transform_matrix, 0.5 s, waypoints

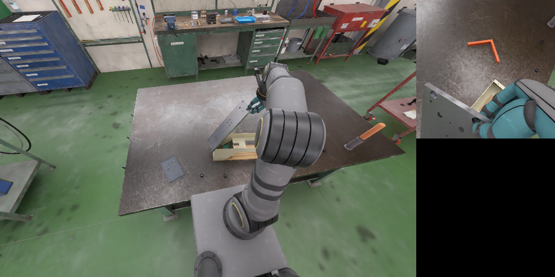R 463 -143 1107, 30 53 -79, -2 -83 -56, 1, tips 12 34 103, 15 48 105, 3 48 105. Base. Camera 12 144 1551, 58 -12 -81, -20 -98 0
matrix: 0.954 -0.020 0.300 0.463 -0.184 -0.829 0.529 -0.143 0.238 -0.559 -0.794 1.107; gripper: 0.001; thumb: 0.012 0.034 0.103; index: 0.015 0.048 0.105; middle: 0.003 0.048 0.105
base: 0.000 0.000 0.000

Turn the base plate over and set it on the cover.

matrix: 0.965 0.007 0.262 0.455 -0.192 -0.660 0.726 -0.200 0.178 -0.751 -0.636 1.059; gripper: 0.000; thumb: 0.015 0.057 0.091; index: 0.017 0.031 0.097; middle: 0.003 0.041 0.101
